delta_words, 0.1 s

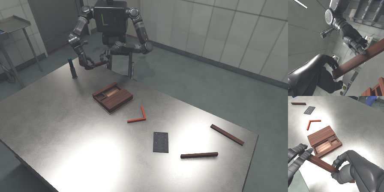R -392 859 1277, 53 75 40, -6 50 -86, 8, tips 15 34 124, 24 56 125, 7 58 125, -10 43 56, -22 42 51. L -289 814 1255, -5 47 -88, 51 77 38, 44, tips 15 -17 124, 24 -76 125, 6 -77 125, -10 -40 66, -21 -39 60. Base. Camera 1059, 0 68 73, 100 -1 0

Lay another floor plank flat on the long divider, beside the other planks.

R right 0 close 8t504518494i497488495m500495498r500500500l501499501 L close 4t500497500i500502500m500503500r500500500l500500499 B500500500
